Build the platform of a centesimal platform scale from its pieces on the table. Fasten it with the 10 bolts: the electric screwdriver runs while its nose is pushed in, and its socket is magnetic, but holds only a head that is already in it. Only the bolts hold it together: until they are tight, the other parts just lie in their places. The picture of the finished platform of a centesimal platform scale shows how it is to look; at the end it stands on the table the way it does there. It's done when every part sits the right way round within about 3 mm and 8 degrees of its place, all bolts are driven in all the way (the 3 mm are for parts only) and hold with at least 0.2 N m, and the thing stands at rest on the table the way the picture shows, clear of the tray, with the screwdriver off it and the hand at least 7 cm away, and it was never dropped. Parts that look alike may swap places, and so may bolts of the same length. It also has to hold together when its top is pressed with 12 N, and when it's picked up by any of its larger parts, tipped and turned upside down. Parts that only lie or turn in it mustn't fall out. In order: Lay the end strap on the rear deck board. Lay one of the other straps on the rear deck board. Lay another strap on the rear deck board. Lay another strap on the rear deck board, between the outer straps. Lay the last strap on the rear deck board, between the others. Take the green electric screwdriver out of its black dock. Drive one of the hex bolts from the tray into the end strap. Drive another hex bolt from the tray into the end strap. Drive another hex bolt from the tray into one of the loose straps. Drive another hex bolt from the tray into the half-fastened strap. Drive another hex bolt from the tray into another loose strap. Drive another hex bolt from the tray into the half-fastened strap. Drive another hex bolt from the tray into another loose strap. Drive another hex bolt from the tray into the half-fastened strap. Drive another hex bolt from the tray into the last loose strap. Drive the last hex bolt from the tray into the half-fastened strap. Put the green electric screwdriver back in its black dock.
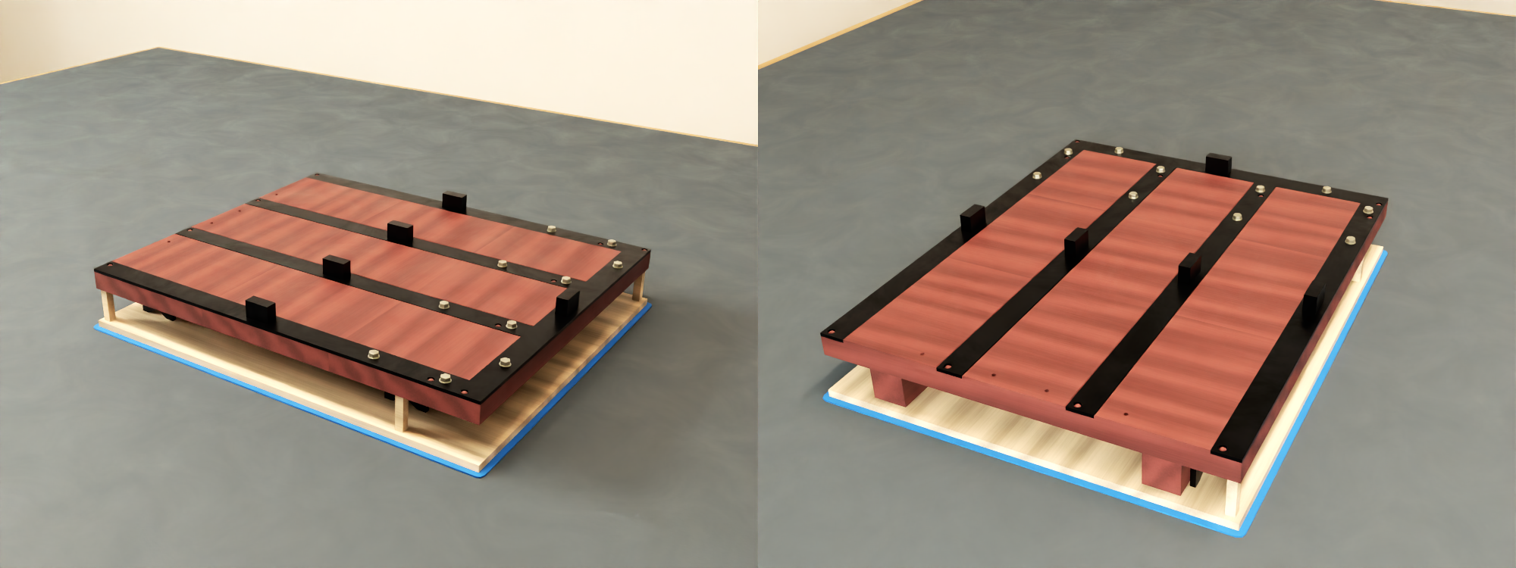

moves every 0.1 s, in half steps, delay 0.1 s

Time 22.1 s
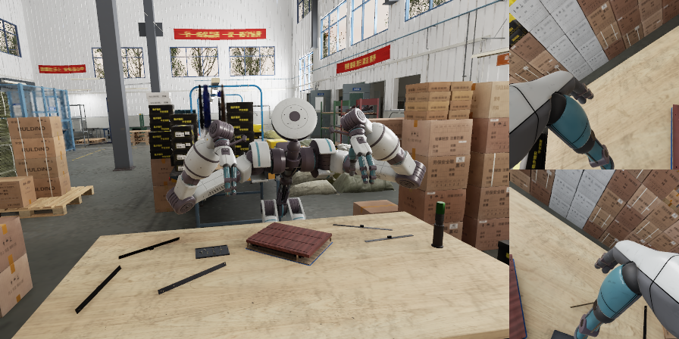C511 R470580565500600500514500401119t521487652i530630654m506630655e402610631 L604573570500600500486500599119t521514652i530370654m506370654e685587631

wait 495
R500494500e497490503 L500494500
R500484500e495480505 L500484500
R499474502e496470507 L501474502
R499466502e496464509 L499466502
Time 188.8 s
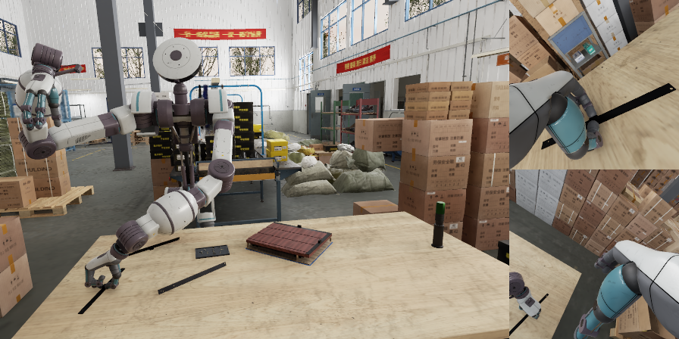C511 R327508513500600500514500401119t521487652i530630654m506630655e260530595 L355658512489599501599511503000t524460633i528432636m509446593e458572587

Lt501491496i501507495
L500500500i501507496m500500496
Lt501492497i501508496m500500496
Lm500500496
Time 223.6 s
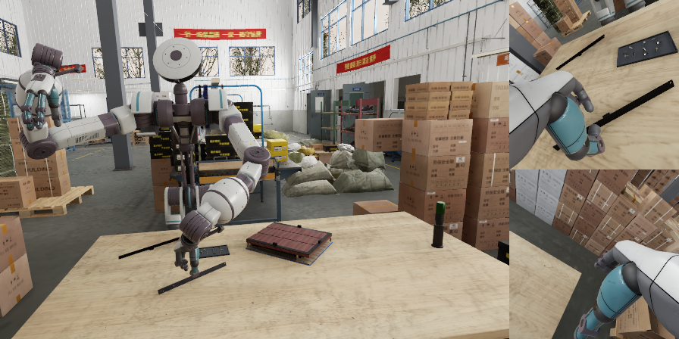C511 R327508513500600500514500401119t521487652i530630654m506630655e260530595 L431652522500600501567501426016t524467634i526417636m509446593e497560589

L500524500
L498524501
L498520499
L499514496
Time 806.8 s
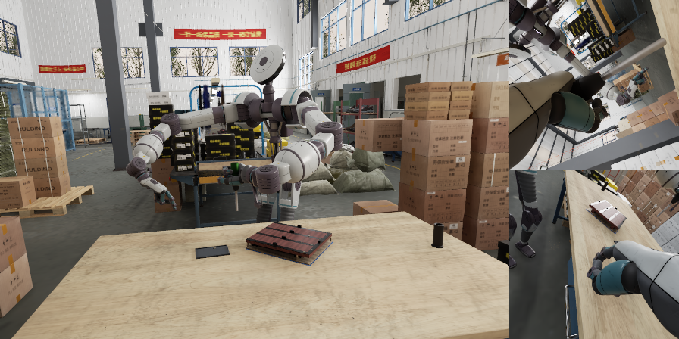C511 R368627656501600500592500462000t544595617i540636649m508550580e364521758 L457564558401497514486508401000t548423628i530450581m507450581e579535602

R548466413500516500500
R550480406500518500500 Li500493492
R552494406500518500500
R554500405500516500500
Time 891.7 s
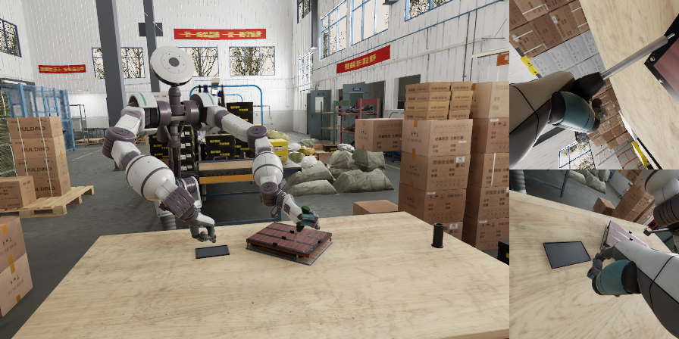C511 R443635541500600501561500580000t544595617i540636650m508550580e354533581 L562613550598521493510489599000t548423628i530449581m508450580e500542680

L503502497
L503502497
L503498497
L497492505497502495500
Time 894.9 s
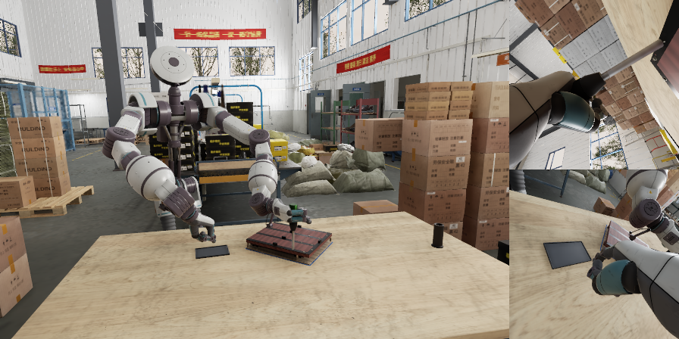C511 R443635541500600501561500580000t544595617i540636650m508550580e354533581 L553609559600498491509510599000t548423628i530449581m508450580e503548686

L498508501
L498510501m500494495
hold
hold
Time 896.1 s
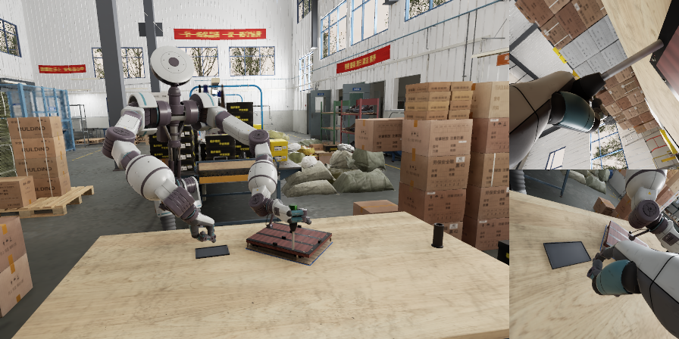C511 R443634541500600501561500580000t544595617i540636650m508550580e354533581 L553610559600498491509510599000t548423628i530449581m508450580e503548686

Lm500494496
L498512501
hold
hold
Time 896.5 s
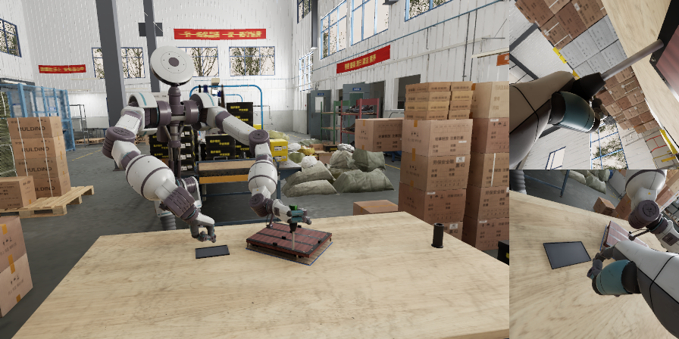C511 R443634541500600501561500580000t544595617i540636650m508550580e354533581 L553610559600498491509510599000t548423628i530449581m507450581e503549686

L498512501m500494495
Li501493491
L498514501
hold
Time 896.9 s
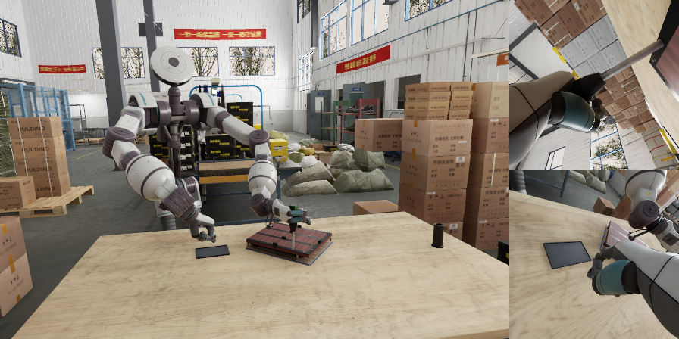C511 R443634541500600501561500580000t544595617i540636650m508550580e354533581 L553610559600498491509510599000t548423628i530449582m507450581e502549686

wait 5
Lm501494495
hold
hold
hold
Li501494490
hold
hold
hold
hold
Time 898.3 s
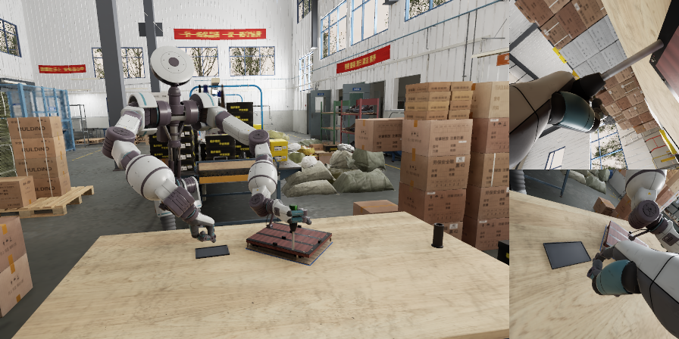C511 R443634541500600501561500580000t544595617i540636650m508550580e354533581 L553610559600498491509510599000t548423628i530449582m508450581e503549686

hold
hold
Lm500494494
hold
hold
hold
hold
hold
hold
hold
hold
Li502494490m500493495
hold
hold
hold
hold
Li501494490
hold
hold
hold
hold
hold
hold
Lm501493494
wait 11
Lm500493495
hold
Li500494490
hold
hold
hold
hold
hold
Li501494489
hold
Lm500493494
Li502494490
hold
hold
hold
hold
hold
hold
hold
hold
hold
hold
Li501494490
hold
hold
hold
hold
L498498501
L500476500m501493494
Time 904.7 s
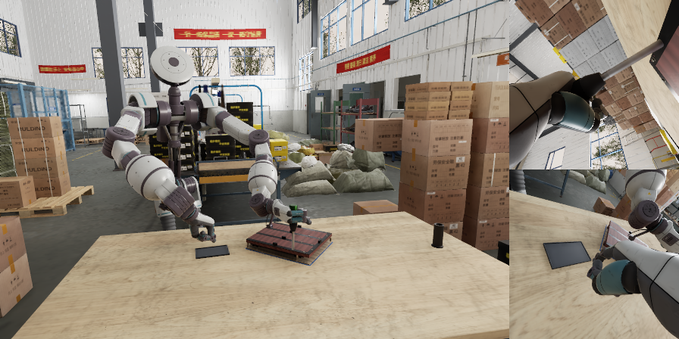C511 R443634541500600500561500580000t544595617i540636650m508550580e354533581 L553610559600498491509511599000t548423628i530449581m507450580e502549686

L502450499
L502424501e530454513
L518414512507502504500
L544420528520502513500e564418547
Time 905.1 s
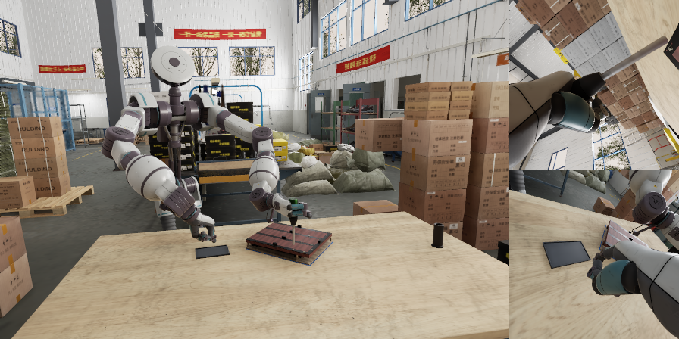C511 R444634541500600501561500580000t544595617i540636650m508550580e354533581 L553603559599496490510510599000t548423628i530449581m508450580e508543689

L572454547533506522500m500493495
L590492559539510529500e570424577
L594526568535516532500
L587542572530522536500e552450581
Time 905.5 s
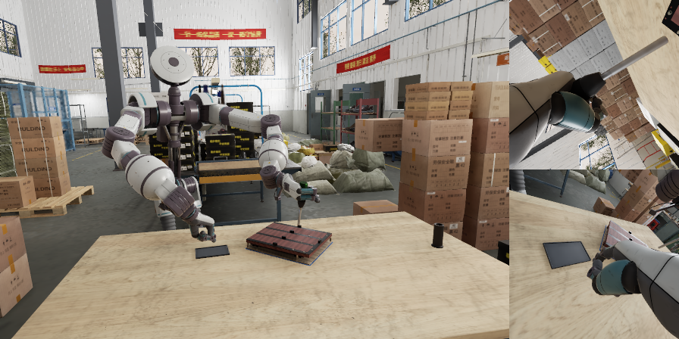C511 R443634541500600500561500580000t544595617i540636650m508550580e354533581 L566590567599510487514491599000t548423628i530449581m508450580e521526701

L581548580524528535500
L577540587517534535500i500494490
L576530594506538531500
L574510594495542528500
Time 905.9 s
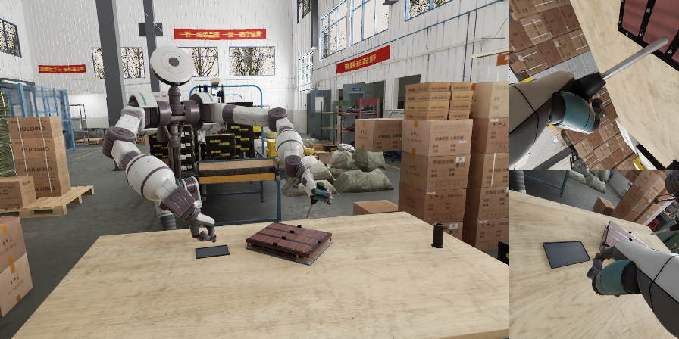C511 R443634541500600500561500580000t544595617i540636650m508550580e354533581 L583599583590533473535479591000t548423628i530449581m508450580e532518720

L567492590487542520500
L561472581480536511500m500494494
L557462576476532504500
L555450577470528497500i501494490e491578591
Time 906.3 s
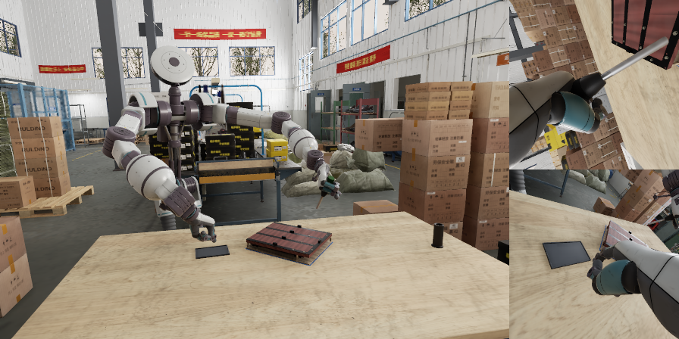C511 R444634541500600500561500580000t544595617i540636650m508550580e354533581 L596598599574541447561491579000t548423628i529449581m508450580e537526746

L555444583467526492500
L554440587464522489500
L551440592463520485500
L548448597462518483500
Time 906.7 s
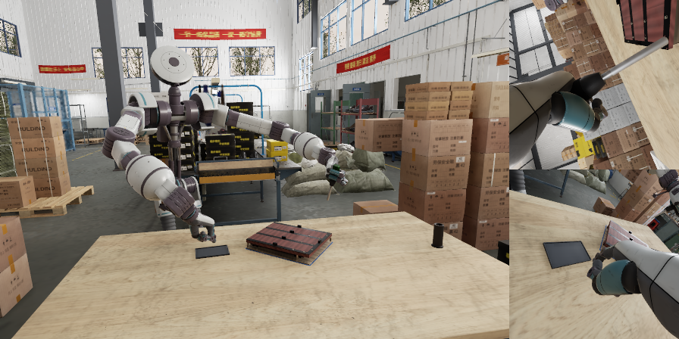C511 R443634541500600501561500580000t544595617i540636650m508550580e354533581 L607585615564524427574504567000t548423628i530449581m508450580e534540763

L543462594464514480500
L531500570471508485500
L517536543483504490500
L506548517491502496500
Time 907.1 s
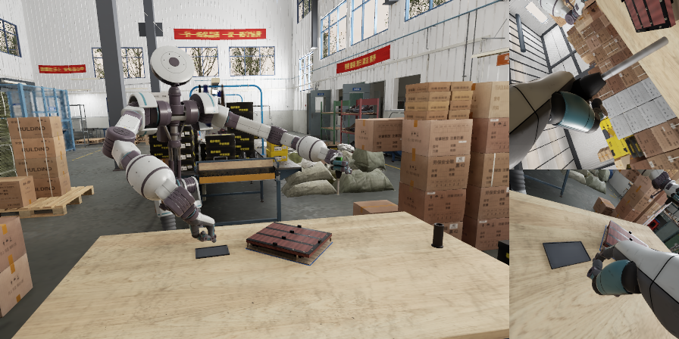C511 R443634541500600500561500580000t544595617i540636650m508550580e354533581 L615577633557498418582509557000t548423628i530449581m508450580e531548771

L503536503
L499518498i502494490
L501506502
Lm499493495
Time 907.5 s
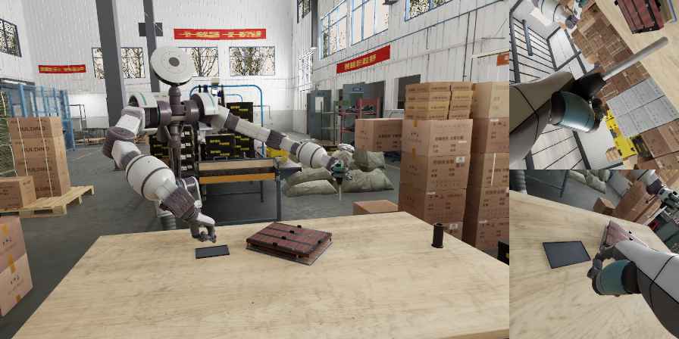C511 R443634541500600501561500580000t544595617i540636650m508550580e354533581 L616584635556493418583510556000t548423628i530449581m508450580e529553767

hold
L499502498502500499500
L499500498
L500500500502500501500 B502502499
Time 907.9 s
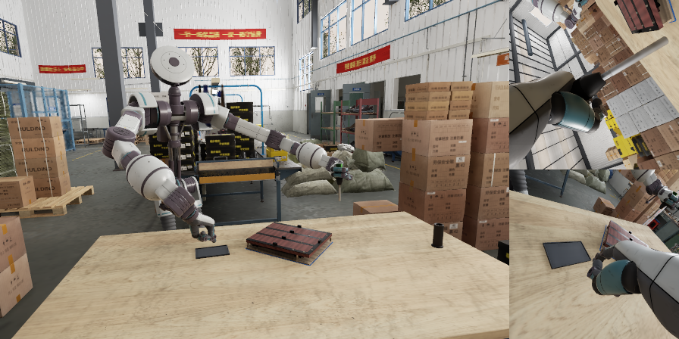C511 R443634541500600501561500580000t544595617i540636650m508550580e354533581 L616584635557493418582510556000t548423628i530449581m507450580e529553767

Lm500494495 B504505498
L500500500 B507509497
Li501493491 B511513496
B514517494
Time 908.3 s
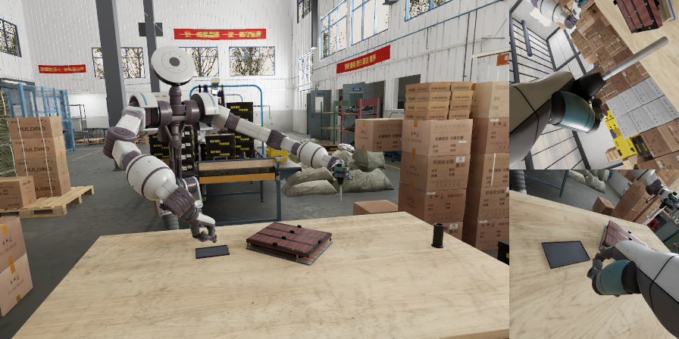C511 R444634541500600501561500579000t544595617i540636650m508550580e356533581 L618584634556493417583509555000t548423628i530449581m507450580e532553766

B517520493
Lm501494495 B519522492
B521525491
B523528490
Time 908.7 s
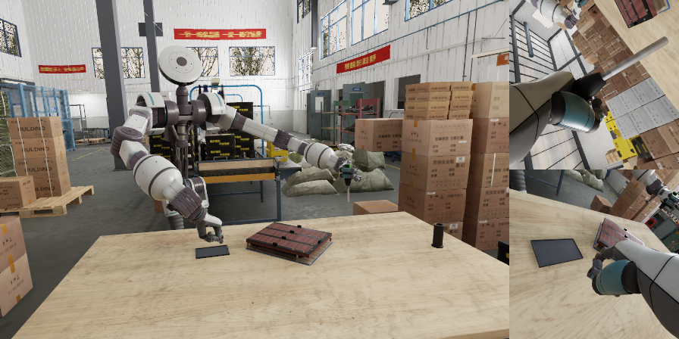C511 R452634539500600501563500578000t544595617i540636650m508550580e364533581 L627584629555493416584509554000t548423628i530449581m507450580e543553763

B526531489
B528533489
Lm500494495 B529534488
B531536487
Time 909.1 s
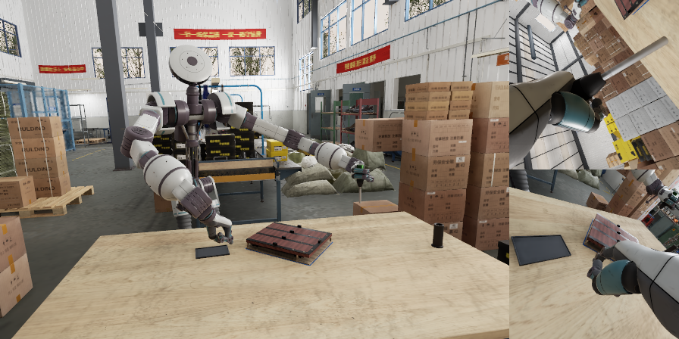C511 R462634536500600501565500576000t544595617i540636650m508550580e376533581 L640584620552493415585509551000t548423628i530449581m508450580e561553757

B532538486
B533539486
Li500493490 B533539486
B534539487
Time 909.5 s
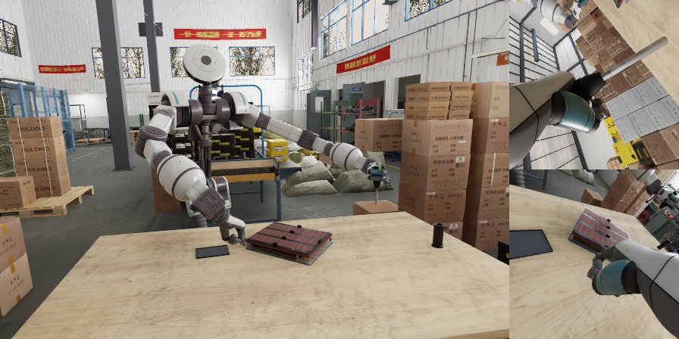C511 R475634532500600501568500573000t544595617i540636650m508550580e391533580 L656584609548493413587509548000t548423628i530449581m508450580e582553749

Lm499494495 B534540486
B533539486
B533539486
Li501493490 B532538487
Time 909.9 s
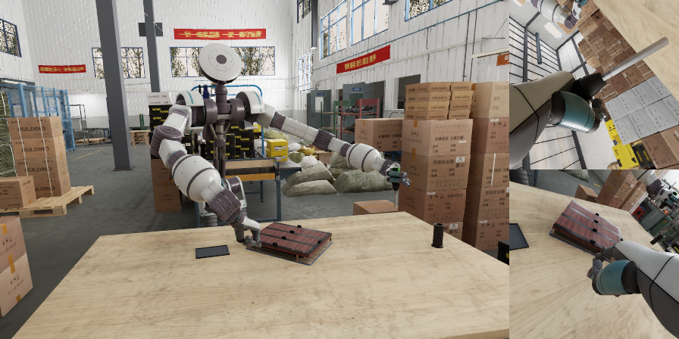C511 R489634526500600501571500570000t544595617i540636650m508550580e406533579 L673584596545493411589509544000t547423628i529449581m507450580e605553739

B531537487
Li502494490 B529535488
Lm501494495 B528533488
B526530489
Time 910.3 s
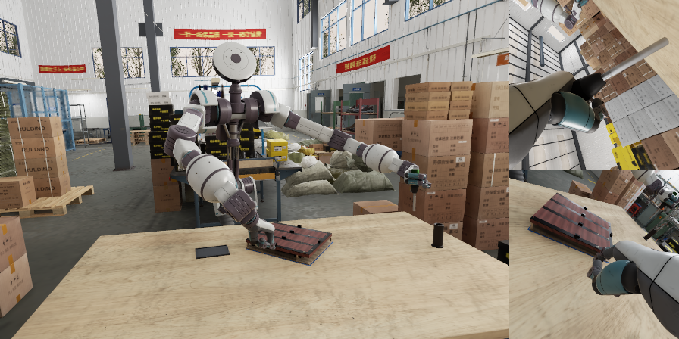C511 R500634522500600501573500568000t544595617i540636650m508550580e421533577 L687584585542493409591509541000t547423628i529449581m507450580e626553729

L498496501 B524528490
B522526491
B519523492
B517520493
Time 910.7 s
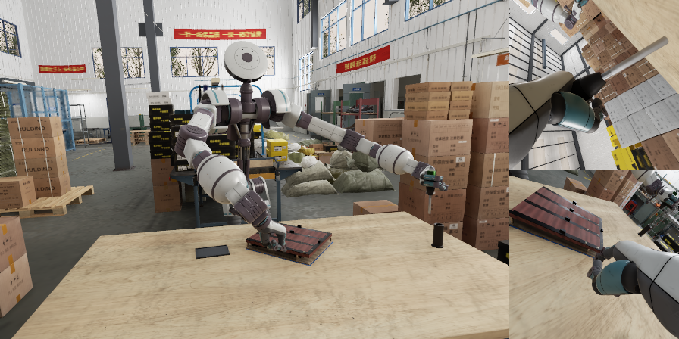C511 R511635517500600501576500566000t544595617i540636650m508550580e432533574 L700585574539493408592509538000t548423628i530449581m508450580e641553721

B514516494
B511513495
Li501493491 B508510497
B505506498
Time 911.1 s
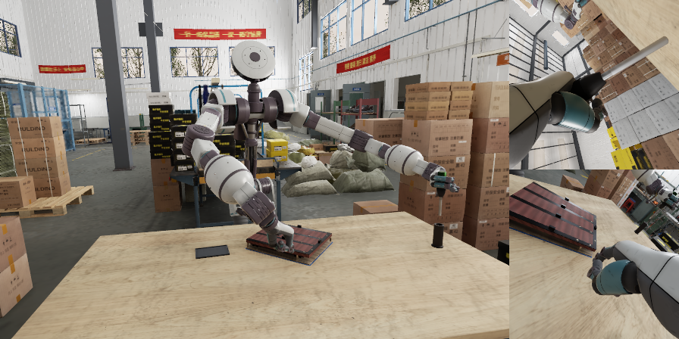C511 R517635514500600501577500564000t544595617i540636650m508550580e439533573 L706585568537493407593509536000t548423628i530449581m508450580e651553716

hold
hold
hold
hold
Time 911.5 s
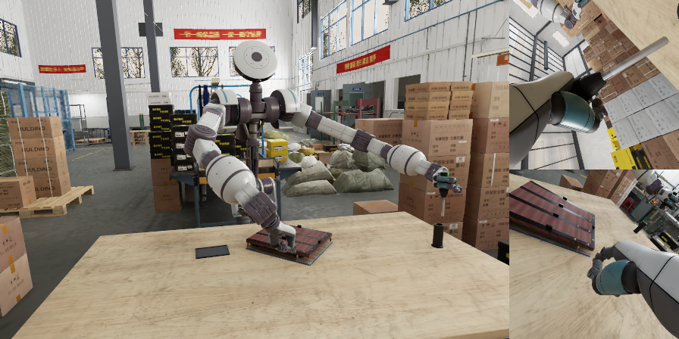C511 R518635514500600501577500564000t544595617i540636650m508550580e441533573 L708585566536493407593509536000t548423628i530449581m508450580e653553714

Lm499494495
hold
hold
hold
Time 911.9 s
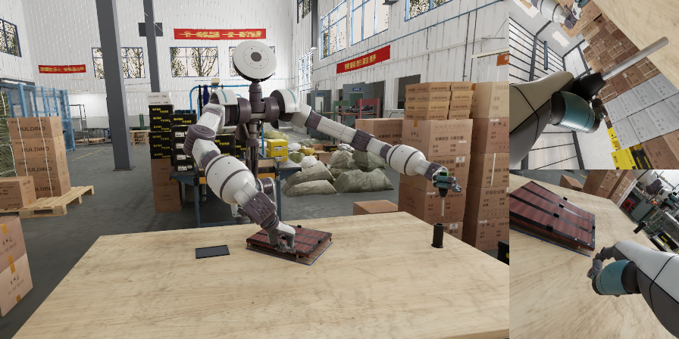C511 R518635514500600501577500564000t544595617i540636650m508550580e440533573 L708584566537493407593509536000t548423628i530449581m507450580e653553715

hold
Lm500494495
hold
hold
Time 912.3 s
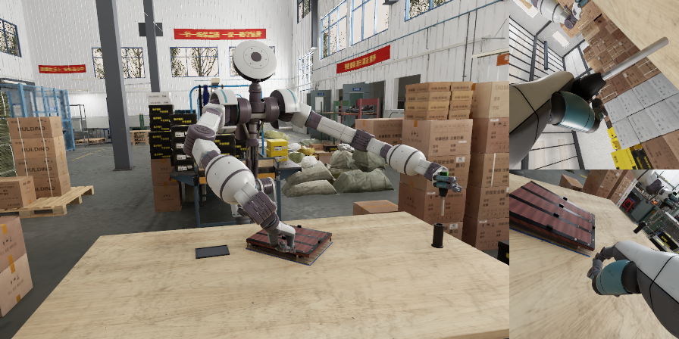C511 R518635514500600501577500564000t544595617i540636650m508550580e440533573 L708584566537493407593509536000t548423628i530449581m507450580e653553715

Lm501494495
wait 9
Lm500495495
hold
hold
hold
Lm499494495
hold
hold
hold
hold
hold
Lm500495495
hold
hold
Lm501494495
hold
hold
hold
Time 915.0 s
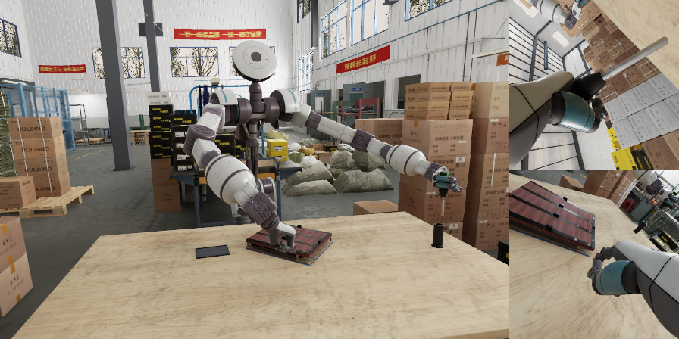C511 R518635514500600501577500564000t544595617i540636650m508550580e440533573 L708584566537493407593509536000t548423628i530449581m508450580e653553715

hold
Li501494490
hold
hold
hold
hold
hold
hold
Lm499495495
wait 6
Lm501494495
hold
hold
Li501493491
hold
hold
hold
hold
Lm500494496
hold
hold
hold
hold
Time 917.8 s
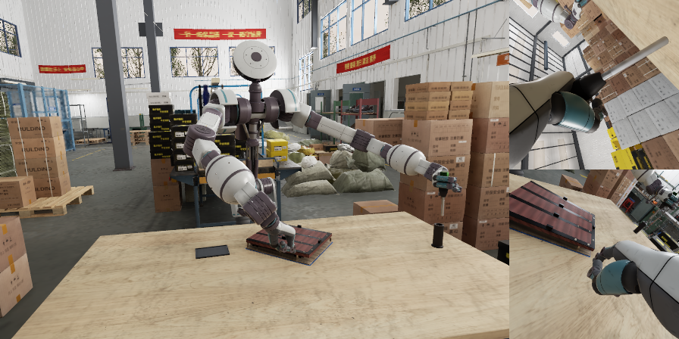C511 R518635514500600501577500564000t544595617i540636650m508550580e440533573 L708584566537493407593509536000t548423628i530449581m508450580e653553715

hold
hold
Lm500495495
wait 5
Lm499495495
hold
hold
Lm500495495
hold
hold
hold
hold
Li502494490
Lm501495495
hold
hold
hold
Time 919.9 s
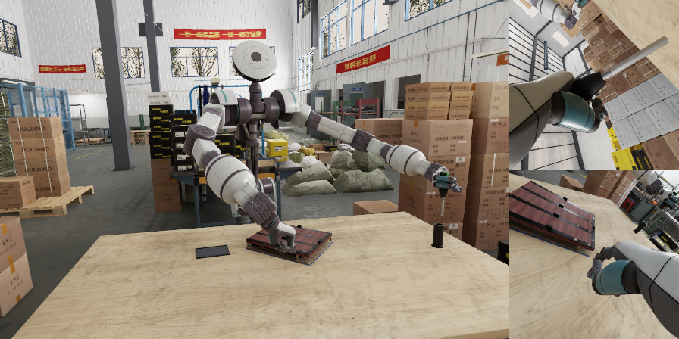C511 R518635514500600501577500564000t544595617i540636650m508550580e440533573 L708584566537493407593509536000t548423628i530449581m508450580e653553715

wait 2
L500492500
L500480500i501493491
L498462501
L499442502502498501500
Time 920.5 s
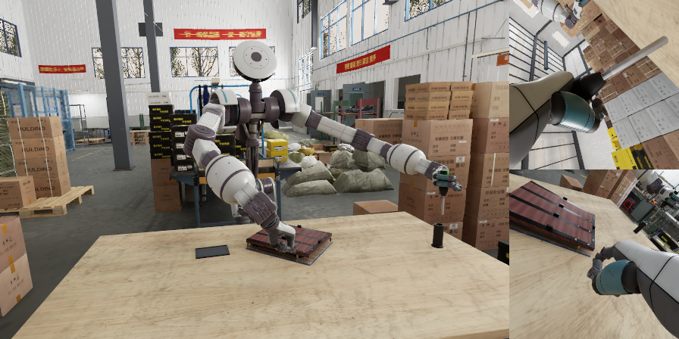C511 R518635513500600501577500564000t544595617i540636650m508550580e440533573 L708582566537493407593509536000t548423628i530449581m508450580e653552715

L501434504502490501500m499494496
L502448508502474501500
L503486512503462503500i500493491
L503542512503460503500
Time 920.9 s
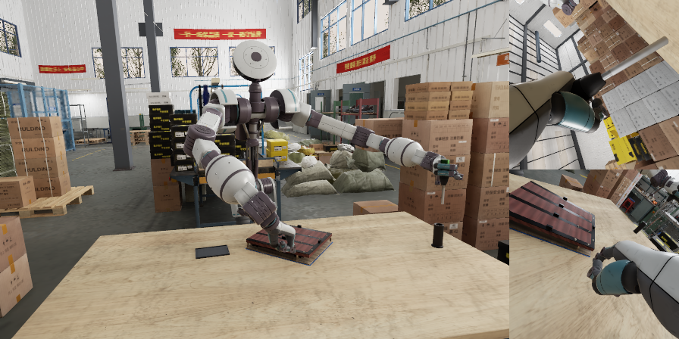C511 R518635514500600501577500564000t544595617i540636650m508550580e441533573 L709571567548494413587510548000t548423628i530449581m507450580e656549723

L502580508502468501500
L502590506502478501500
L503570505502486501500
L501546504m501495495
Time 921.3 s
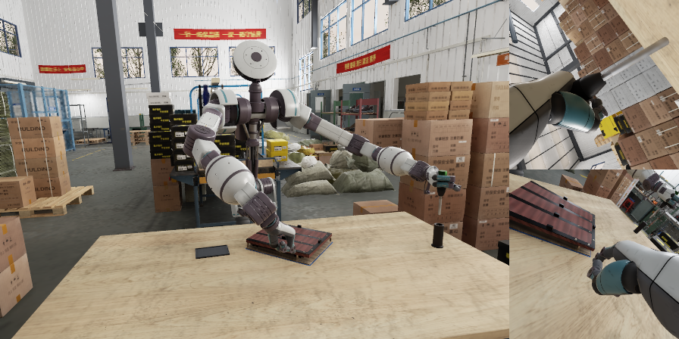C511 R518635513500600501577500564000t544595617i540636650m508550580e440533573 L710586569565496424576510564000t548423628i529449581m507450581e650561728

L497528503i502494490
hold
L498504501
L500500500501500502500
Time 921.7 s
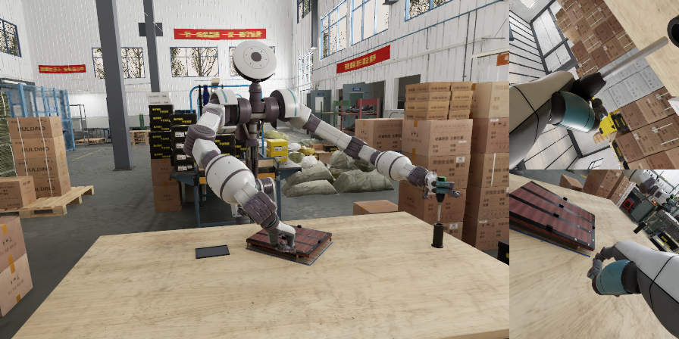C511 R518634514500600501577500564000t544595617i540636650m508550580e440533573 L710590570566496425575509566000t548423628i530449581m508450580e648566728

hold
hold
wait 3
Li501493491
hold
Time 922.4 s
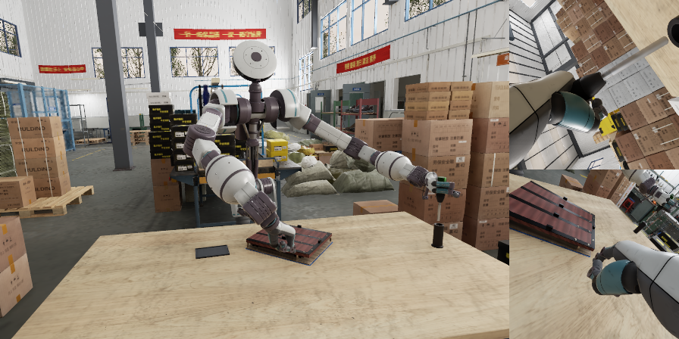C511 R518635514500600501577500564000t544595617i540636650m508550580e440533573 L710591570566496425575510566000t548423628i530449581m508450580e648566727

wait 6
Lm499494495
hold
hold
hold
Li501493491
hold
L499502498m501494495
L501512496
L502524491
L502536493
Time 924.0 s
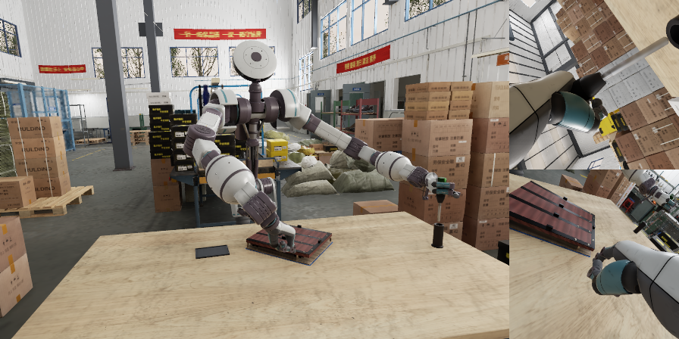C511 R518634514500600501577500564000t544595617i540636650m508550580e441533573 L710592569566496425575510565000t548423628i530449581m508450580e647566727

L501544496
L499552498e486520479
L499556498
L499556498
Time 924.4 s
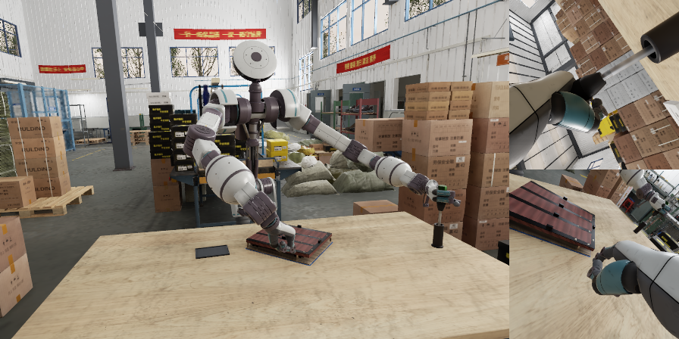C511 R518635514500600501577500564000t544595617i540636650m508550580e440533573 L711601568566496425575510565000t548423628i530449581m508450580e644570722

L500554500
L501546502
L501532502e492508486
L500514500
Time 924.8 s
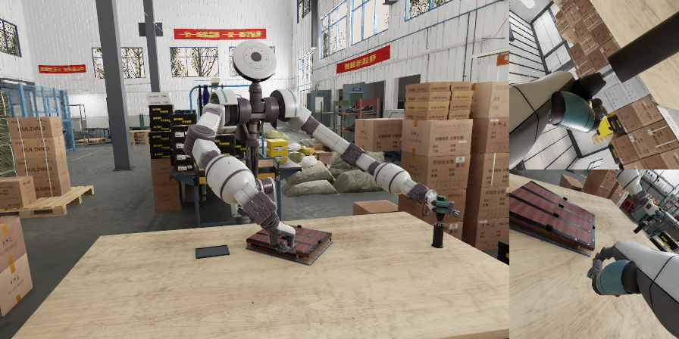C511 R518635513500600501577500564000t544595617i540636650m508550580e440533573 L711613568566496425575510565000t548423628i530449581m508450580e641575717

L500502500
hold
hold
hold
